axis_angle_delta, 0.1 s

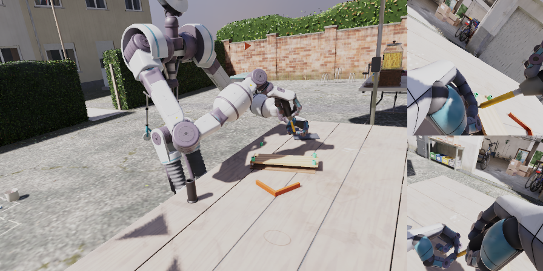R 550 212 1000, 1 34 -94, 97 24 10, 22, tips 22 37 153, 33 77 154, 8 81 153. L 568 255 873, 11 -92 -37, -99 -13 2, 0, tips 24 -50 133, 28 -66 135, 9 -55 83. Base. Camera 1056 -1065 1352, -61 73 -31, 78 61 -11

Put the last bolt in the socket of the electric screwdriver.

right position: 0.0 -0.2 0.1; rotation: -0.08 -0.37 0.92 9.3; gripper: 0.7; thumb: 0.0 2.5 -0.8; index: -0.1 -0.7 -0.2; middle: -0.1 -1.9 -0.9
left position: 0.0 0.0 0.0; thumb: 0.0 -0.3 -0.2; index: 0.1 0.1 -0.1; middle: 0.0 0.0 0.0
base: 0.0 0.0 0.0
